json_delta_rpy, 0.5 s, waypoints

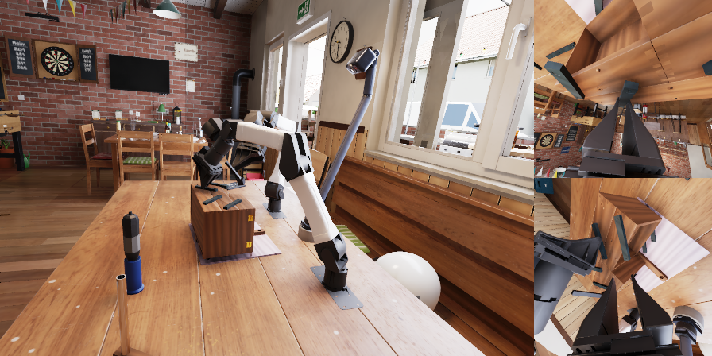R 289 -141 252, 42 44 -79, -51 -61 -61, 27. L 407 -84 192, 49 -39 -78, 62 79 0, 13. Camera 474 923 483, -28 -93 -24, -96 27 7

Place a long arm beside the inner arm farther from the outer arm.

{"right": {"position": {"x": 0.0, "y": -0.3, "z": -0.6}, "rotation": {"roll": 0.1, "pitch": 0.0, "yaw": 0.0}, "grip": 0.41}, "left": {"position": {"x": 0.2, "y": -0.2, "z": -1.5}, "rotation": {"roll": 0.1, "pitch": 0.1, "yaw": 0.0}, "grip": 0.37}}
